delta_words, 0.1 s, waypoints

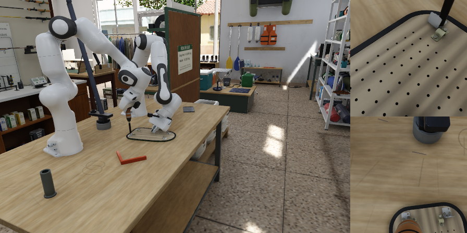R -302 417 1416, -49 84 22, 41 -1 91, 33. L -153 581 1448, -59 70 -39, -54 1 84, 0. Camera 605, -1 32 95, 100 2 0

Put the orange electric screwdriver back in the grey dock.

R up 34 tipaway 0 close 10 L left 1 down 5 tipleft 1 open 4
